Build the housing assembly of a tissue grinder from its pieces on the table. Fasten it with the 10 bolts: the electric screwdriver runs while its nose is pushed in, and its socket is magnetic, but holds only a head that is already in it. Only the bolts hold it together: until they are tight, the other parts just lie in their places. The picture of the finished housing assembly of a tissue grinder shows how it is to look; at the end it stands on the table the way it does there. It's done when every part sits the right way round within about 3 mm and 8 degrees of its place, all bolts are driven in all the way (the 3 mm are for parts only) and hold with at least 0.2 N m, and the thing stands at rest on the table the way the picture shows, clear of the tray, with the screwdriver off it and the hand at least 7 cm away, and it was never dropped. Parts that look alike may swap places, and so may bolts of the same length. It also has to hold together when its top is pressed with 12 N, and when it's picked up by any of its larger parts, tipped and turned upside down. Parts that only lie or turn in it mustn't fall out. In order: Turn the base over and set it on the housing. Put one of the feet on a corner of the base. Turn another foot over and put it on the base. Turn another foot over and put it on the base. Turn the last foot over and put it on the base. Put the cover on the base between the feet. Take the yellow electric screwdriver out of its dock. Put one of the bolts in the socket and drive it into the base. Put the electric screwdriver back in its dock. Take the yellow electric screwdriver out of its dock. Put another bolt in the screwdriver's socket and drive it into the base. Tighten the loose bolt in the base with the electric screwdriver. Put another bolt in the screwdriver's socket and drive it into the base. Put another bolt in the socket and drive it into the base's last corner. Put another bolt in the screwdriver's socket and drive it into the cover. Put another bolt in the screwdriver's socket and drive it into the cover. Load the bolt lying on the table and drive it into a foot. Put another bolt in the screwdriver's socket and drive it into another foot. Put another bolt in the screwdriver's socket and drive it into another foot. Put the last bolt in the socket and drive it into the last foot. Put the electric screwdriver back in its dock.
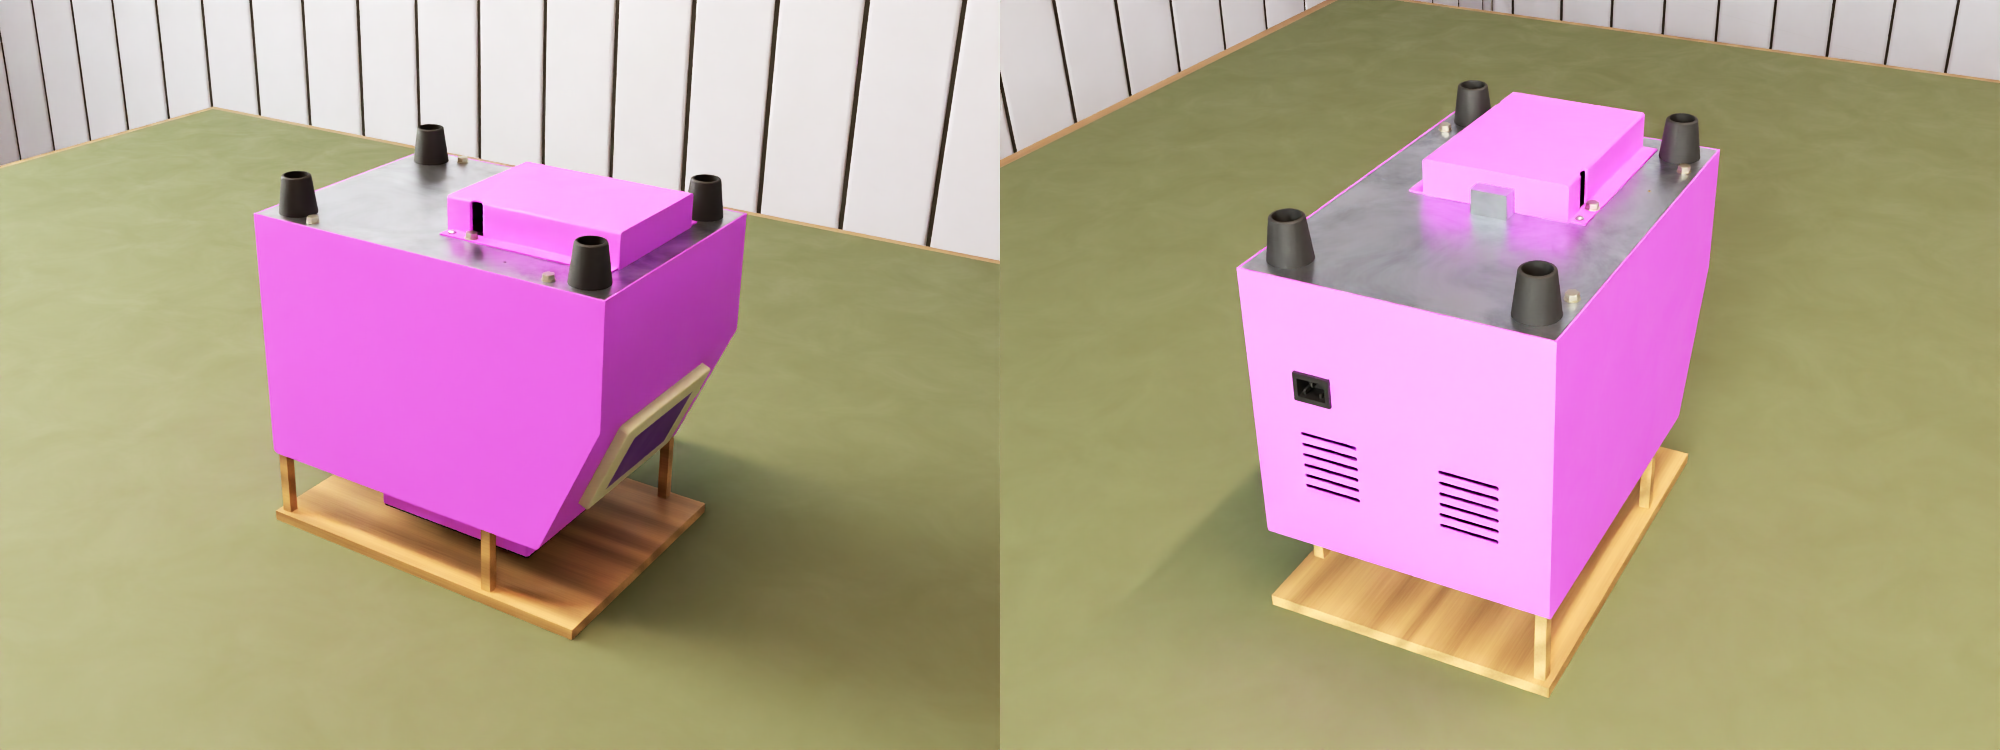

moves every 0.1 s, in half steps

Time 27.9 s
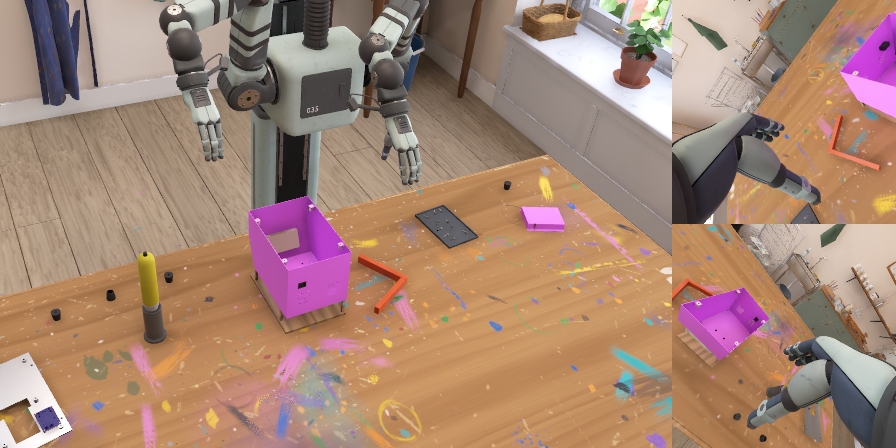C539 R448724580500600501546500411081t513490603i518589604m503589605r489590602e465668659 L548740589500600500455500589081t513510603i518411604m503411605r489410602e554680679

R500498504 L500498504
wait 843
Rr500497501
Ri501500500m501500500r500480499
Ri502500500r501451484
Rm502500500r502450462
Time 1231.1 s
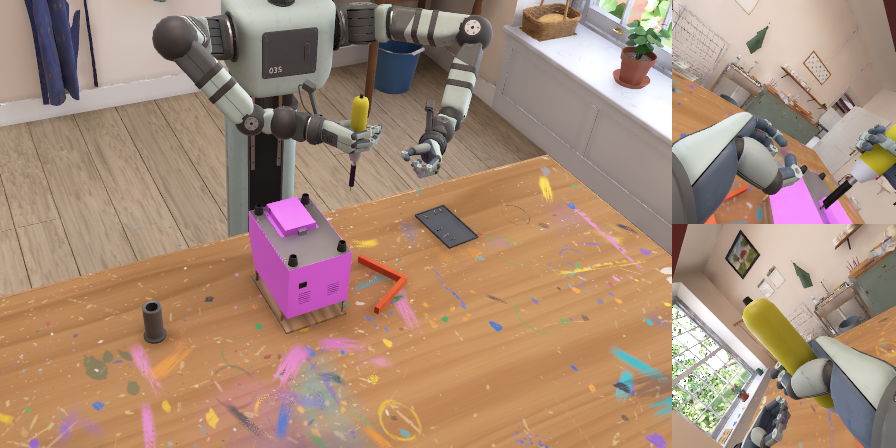C539 R535714587594497534534502406000t511546597i518540604m503536602r490536600e426679607 L554738592416495445445500584006t515474591i515447591m505463562r492466555e598700690

R421500494 L443424508512506479500
R423500494 L440428506514506480500
R425502492 L440428506512506481500
R433504493 L443426508512506479500
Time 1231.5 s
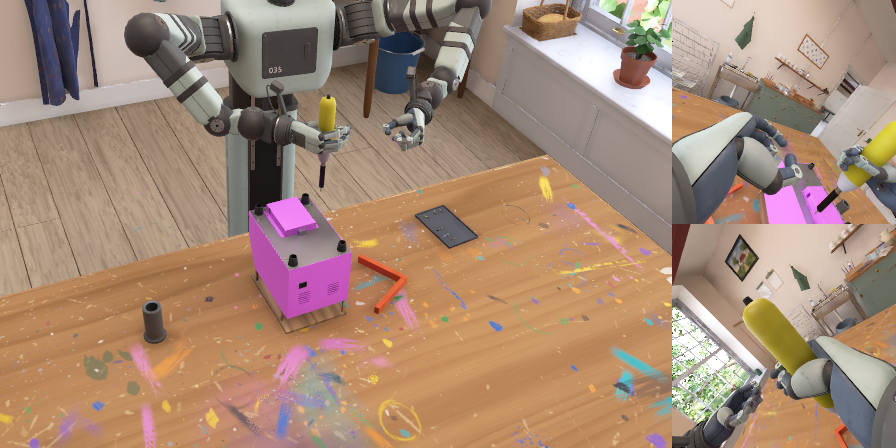C539 R519715585594496534534501406000t511546597i518540604m503536602r490536600e412679609 L542723593415513449449500586006t515474591i515447591m505463562r492466555e594683694

R443508496 L443426508512506479500
R462510500 L448434506510506481500
R476512501 L456446505508504485500
R490510501 L472460503505502489500
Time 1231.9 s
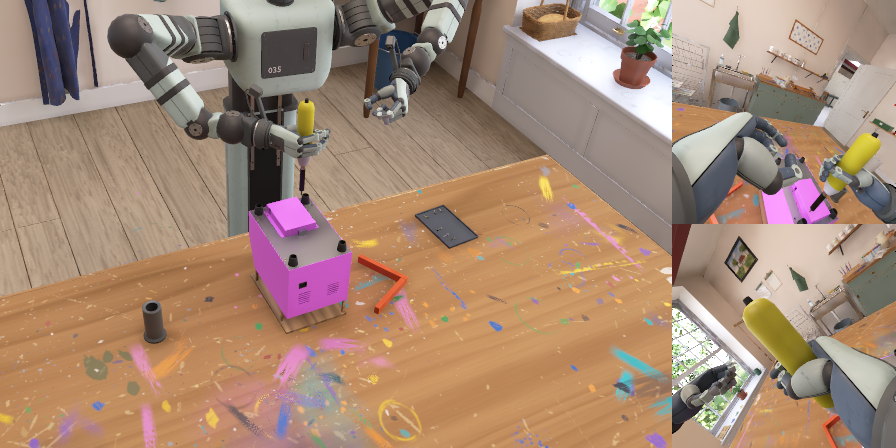C539 R507717584594496534535501406000t511546597i518540604m503536602r490536600e405681611 L529708594416531455453500588006t515474591i515447591m505463562r492466555e585667697

R498506500 L482474504503502494500
R502502502 L492486505
L498494504
hold
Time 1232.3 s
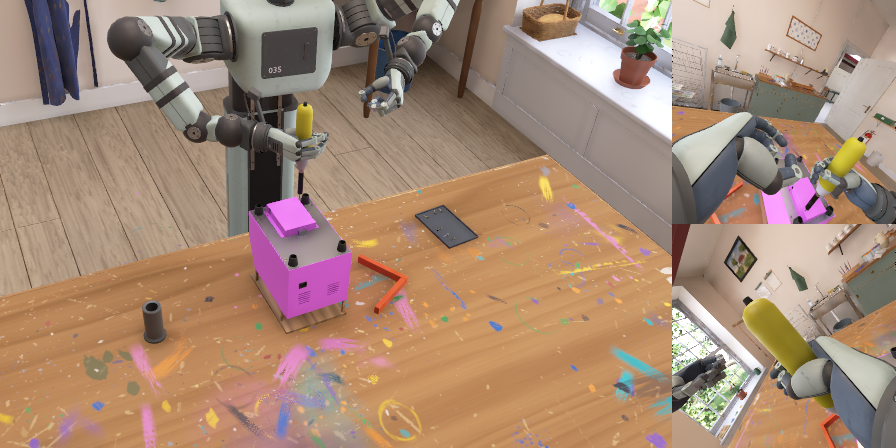C539 R507719584594496535535501406000t511546597i518540604m503536602r490536600e405682610 L527704595417534456454500589006t515474591i515447591m505463562r492466555e583663698

L500498504500500498500
hold
L498498502500500500500
hold
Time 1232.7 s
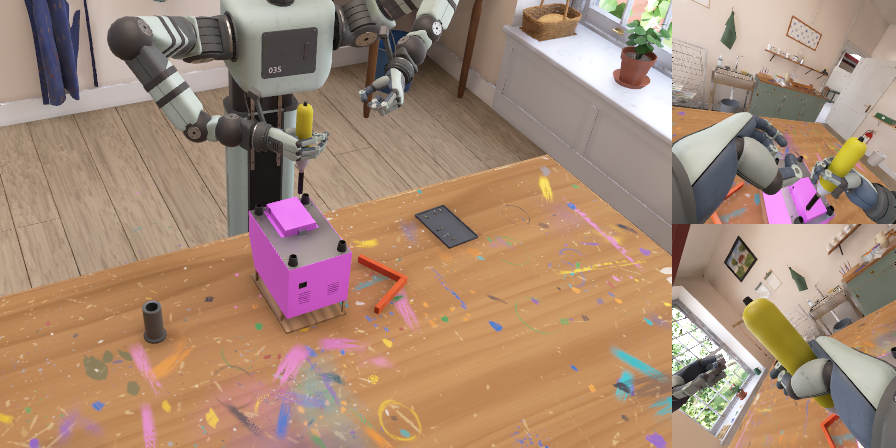C539 R507719584594496535535501406000t511546597i518540604m503536602r490536600e405682610 L527704595417534456454500589006t515474591i515447591m505463562r492466555e582663698

hold
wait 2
Li500499501
Lt500504505i498494507
Lt500515512i497482513
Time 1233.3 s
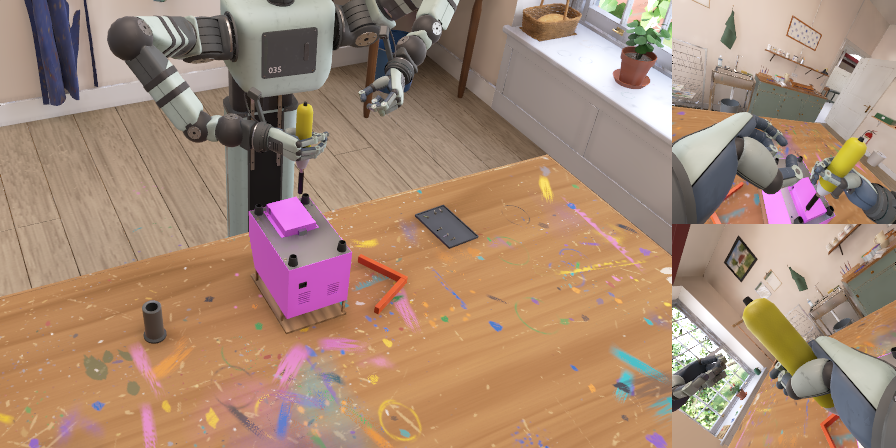C539 R507719584594496535535501406000t511546597i518540604m503536602r490536600e405682610 L527704595417534456454500589011t515476594i514443597m505463562r492466555e582663698

Lt499527513i498471511
Lt500529507i500475505
Lt499522501i501483499
Lt499511498
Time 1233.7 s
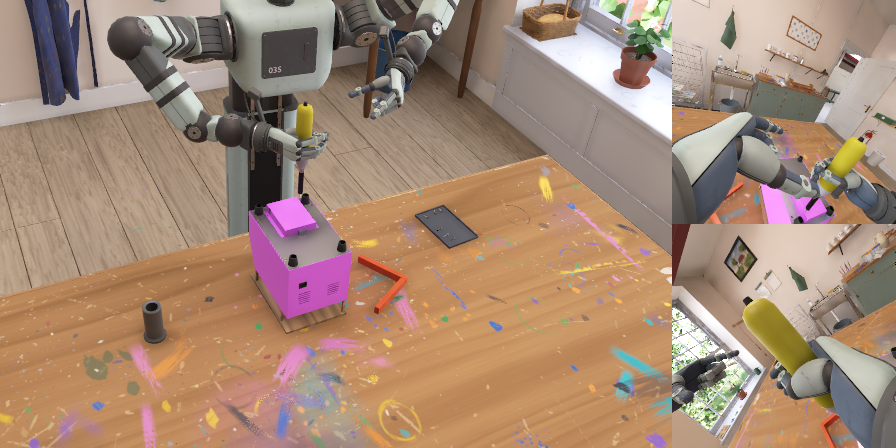C539 R507719584594496535535501406000t511546597i518540604m503536602r490536600e405682610 L527704595417534456454500589058t514508604i513412604m505463562r492466555e582663698

hold
hold
hold
hold
hold
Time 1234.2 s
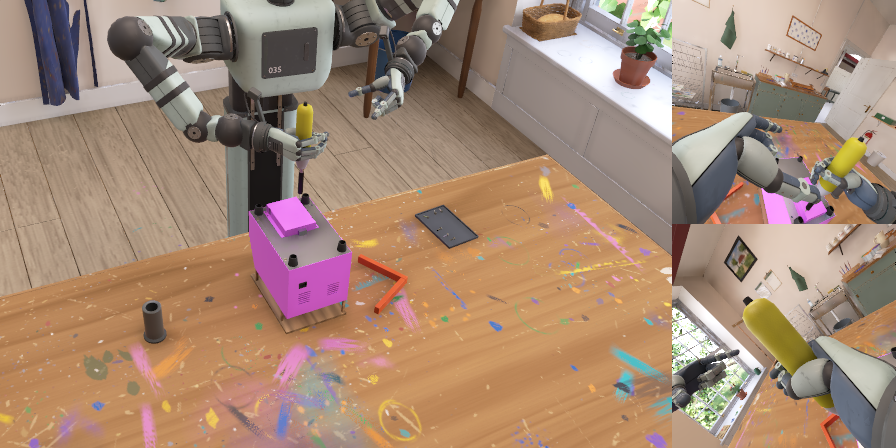C539 R507719584594496535535501406000t511546597i518540604m503536602r490536600e405682610 L527704595417534456454500589060t513510603i513411604m505463562r492466555e582663698

hold
hold
hold
Lt501501500
Lt500501500
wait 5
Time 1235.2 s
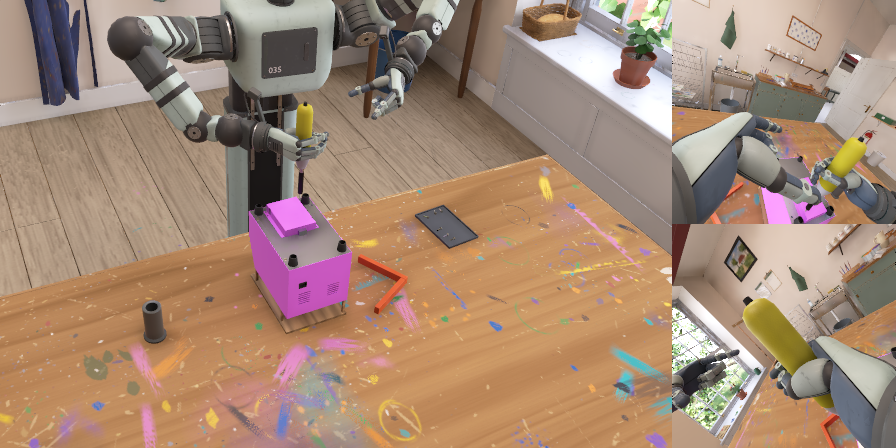C539 R507719584594496535535501406000t511546597i518540604m503536602r490536600e405682610 L527704595417534456454500589061t513511603i513411604m505463562r492466555e582663698

hold
hold
hold
hold
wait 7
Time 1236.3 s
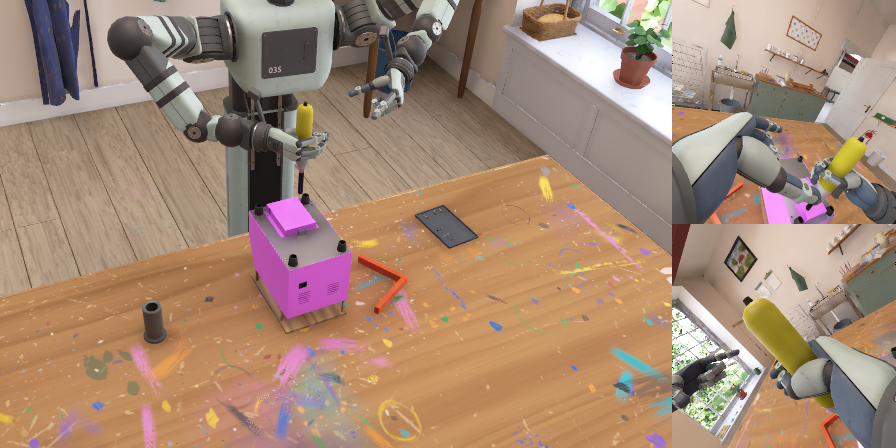C539 R507719584594496535535501406000t511546597i518540604m503536602r490536600e405682610 L527704595417534456454500589061t513511603i513411604m505463562r492466555e582663698

hold
hold
hold
hold
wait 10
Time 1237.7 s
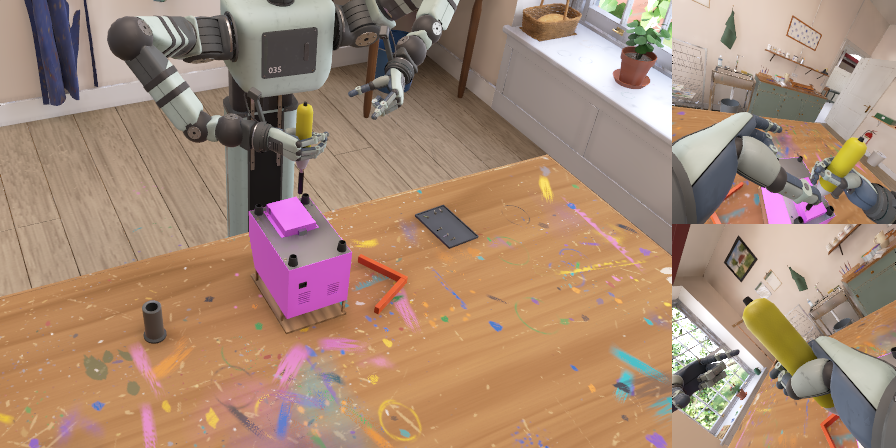C539 R507719584594496535535501406000t511546597i518540604m503536602r490536600e405682610 L527704595417534456454500589061t513511603i513411604m505463562r492466555e582663698

R502498504
R509498505
R517498508
R523500508
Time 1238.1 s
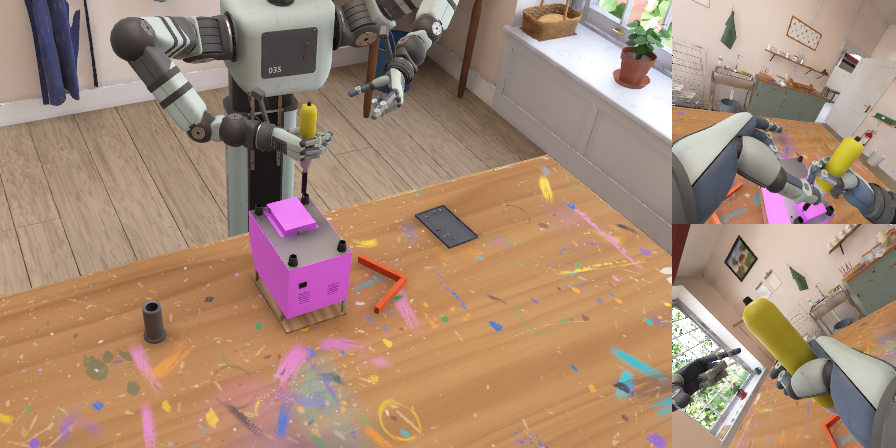C539 R510719585594496535535501406000t511546597i518540604m503536602r490536600e406682610 L527704595417534456454500589061t513511603i513411604m505463562r492466555e582663698

R523500508
R521502508
R515508506
R507516505
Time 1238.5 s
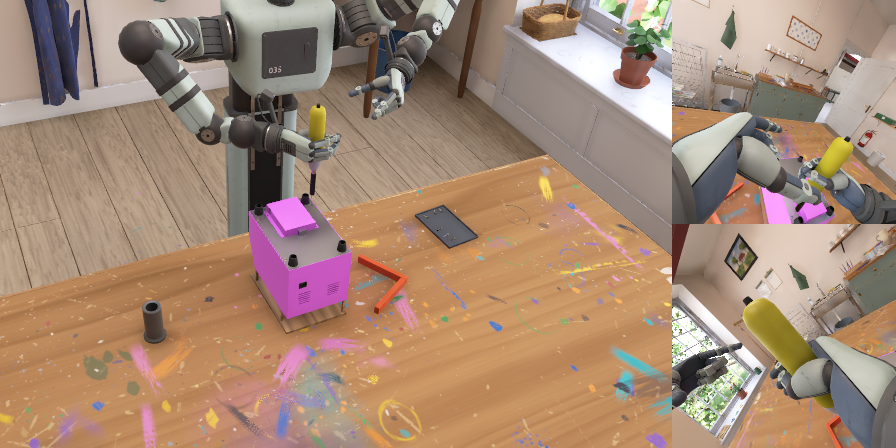C539 R514721586594496535535502406000t511546597i518540604m503536602r490536600e411683608 L527704595417534456454500589061t513511603i513411604m505463562r492466555e582663698

R502516504
R500512502
R498508502
R498504504
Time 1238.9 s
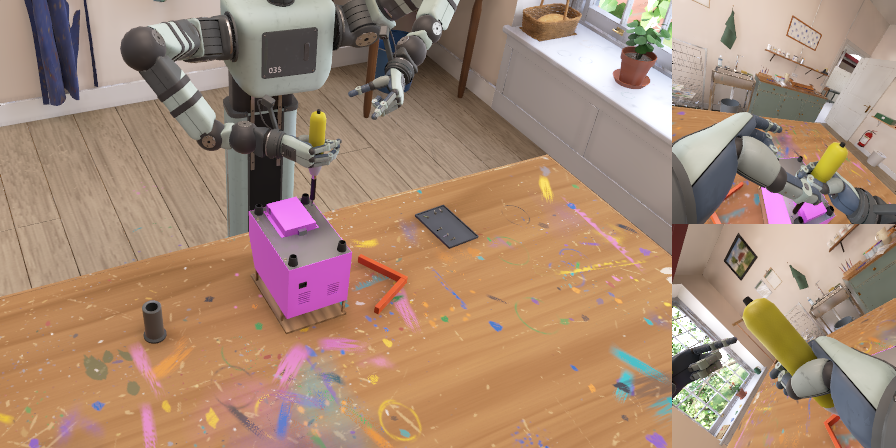C539 R514724585594496535535501406000t511546597i518540604m503536602r490536600e412685606 L527704595417534456454500589061t513511603i513411604m505463562r492466555e582663698

R498502504
hold
R500500502
hold
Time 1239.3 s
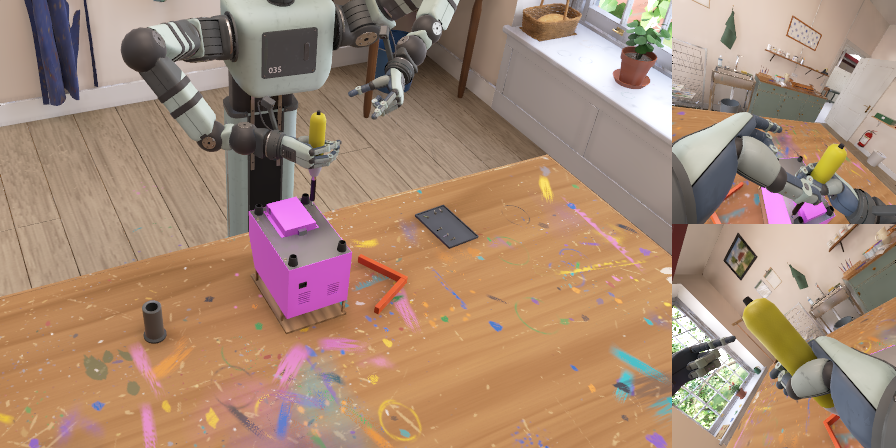C539 R514724586594496535535501406000t511546597i518540604m503536602r490536600e412686606 L527704595417534456454500589061t513511603i513411604m505463562r492466555e582663698

hold
hold
hold
hold
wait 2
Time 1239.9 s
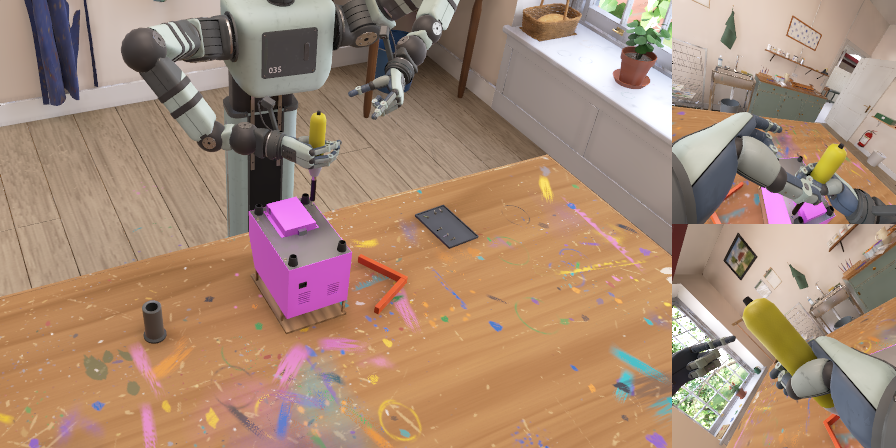C539 R514724586594496535535502406000t511546597i518540604m503536602r490536600e412686606 L527704595417534456454500589061t513511603i513411604m505463562r492466555e582663698

hold
hold
hold
hold
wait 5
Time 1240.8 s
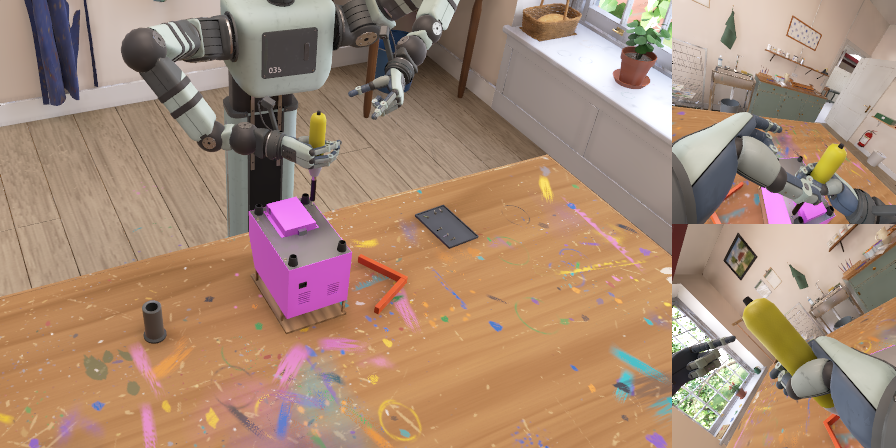C539 R514724586594496535535501406000t511546597i518540604m503536602r490536600e412686606 L527704595417534456454500589061t513511603i513411604m505463562r492466555e582663698

hold
hold
hold
hold
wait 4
